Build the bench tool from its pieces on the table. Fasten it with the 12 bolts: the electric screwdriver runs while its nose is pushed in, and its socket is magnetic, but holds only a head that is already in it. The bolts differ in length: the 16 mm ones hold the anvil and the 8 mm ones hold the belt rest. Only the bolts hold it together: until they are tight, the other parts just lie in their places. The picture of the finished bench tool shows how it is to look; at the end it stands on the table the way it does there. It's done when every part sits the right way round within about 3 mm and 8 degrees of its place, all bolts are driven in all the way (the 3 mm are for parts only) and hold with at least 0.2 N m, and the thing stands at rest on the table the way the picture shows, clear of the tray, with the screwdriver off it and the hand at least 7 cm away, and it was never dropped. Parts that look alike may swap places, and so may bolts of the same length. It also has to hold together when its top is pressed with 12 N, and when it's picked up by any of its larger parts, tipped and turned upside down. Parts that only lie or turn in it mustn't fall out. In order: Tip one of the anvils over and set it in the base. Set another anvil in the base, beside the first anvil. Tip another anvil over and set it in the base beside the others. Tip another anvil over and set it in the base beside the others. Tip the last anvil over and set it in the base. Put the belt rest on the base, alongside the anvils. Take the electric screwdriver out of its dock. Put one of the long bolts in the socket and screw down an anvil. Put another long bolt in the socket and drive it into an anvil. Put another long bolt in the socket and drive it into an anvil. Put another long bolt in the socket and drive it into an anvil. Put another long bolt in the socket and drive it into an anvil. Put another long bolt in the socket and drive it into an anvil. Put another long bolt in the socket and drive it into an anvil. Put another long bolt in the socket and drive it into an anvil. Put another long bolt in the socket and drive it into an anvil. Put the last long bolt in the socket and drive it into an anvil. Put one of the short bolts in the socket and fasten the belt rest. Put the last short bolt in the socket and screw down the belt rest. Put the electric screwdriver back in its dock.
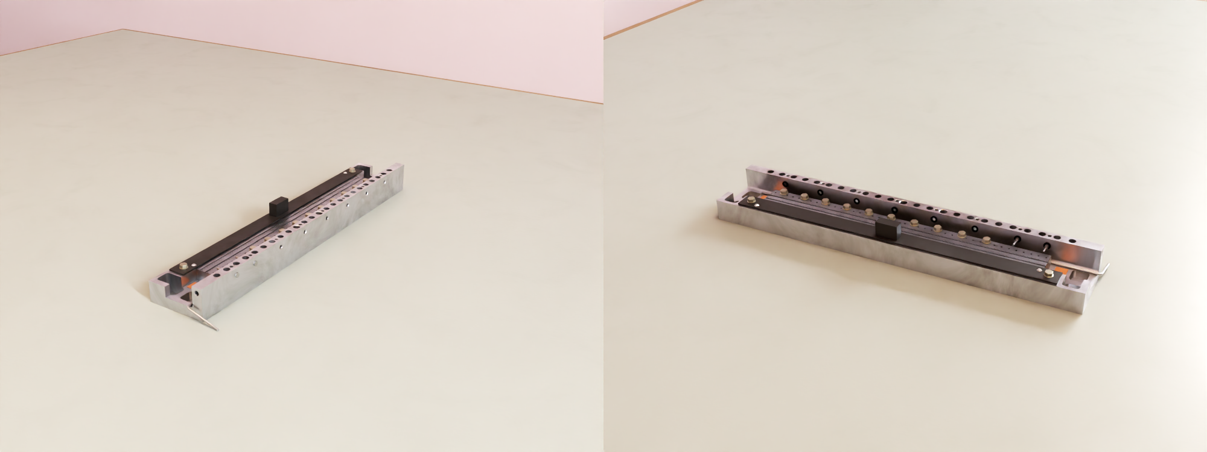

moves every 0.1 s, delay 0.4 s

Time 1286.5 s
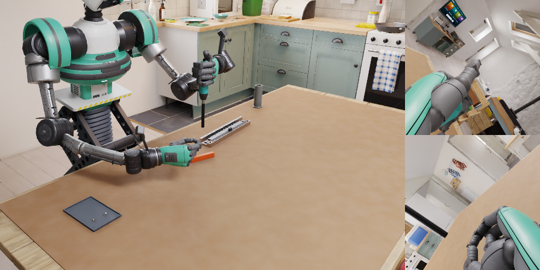C524 R497628539553490584585497447000t518540606i519552608m507545563r490543556l478541551e375627548 L486566534410496457456500590000t565404579i521455580m505457581r489464577l471450577e481613639

R501494501
R499498500500500500500
R499499500
hold
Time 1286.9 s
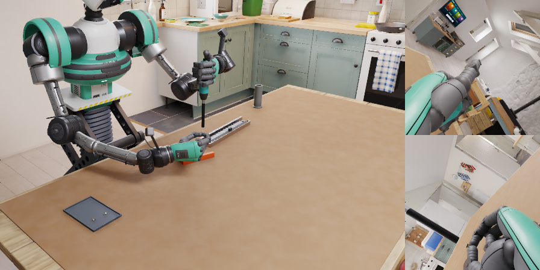C524 R501624542551483584585496448000t518540606i519552608m507545563r490543556l478541551e381627551 L486566534410496457456500590000t565404579i521455580m505457581r489464577l471450577e481613639

hold
hold
hold
hold
hold
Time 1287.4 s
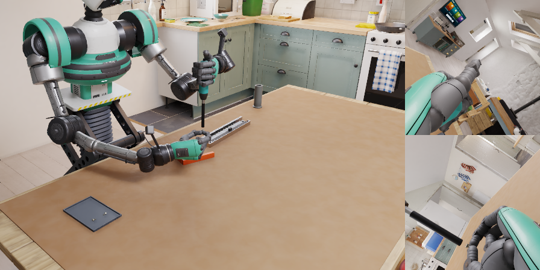C524 R500624542551483584585496448000t518540606i519552608m507545563r490543556l478541551e381627551 L486566534410496457456500590000t565404579i521455580m505457581r489464577l471450577e481613639

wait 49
Rt503516489
R500499501500501500500 L500500500500498499500
R500499501500503500500 L501500499500495499500
R499499501500505500500e492503502 L502500497500490500500
R498499500500507500500 L503500496500486500500
R498499501500507500500e489504503 L503500496501484499500
R499498501500506500500 L503499496501483499500
L502498496500484500500
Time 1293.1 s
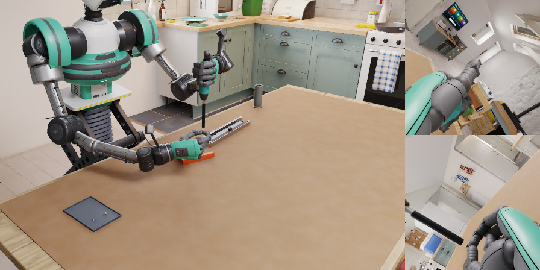C524 R501624542554483582583496444000t518540606i519552608m507545563r490543556l478541551e379627552 L487567533414496450449501586000t565404579i521455580m505457581r489464577l471450577e480615641

Re498500499 L501498497500488500500
R500499500500501500500 L500498498500493499500
L499499499500497499500
hold
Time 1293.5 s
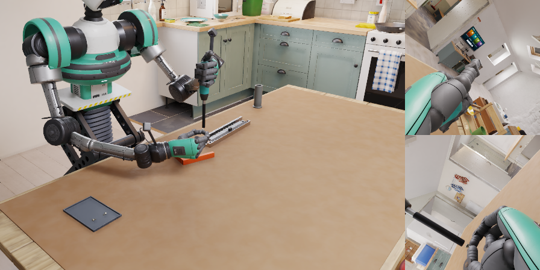C524 R501623542561483577578496438000t518540606i519552608m507545563r490543556l478541551e376629553 L489567530430496429429500570000t565404579i521455580m505457581r489464577l471450577e477618645

L500499500
hold
hold
hold
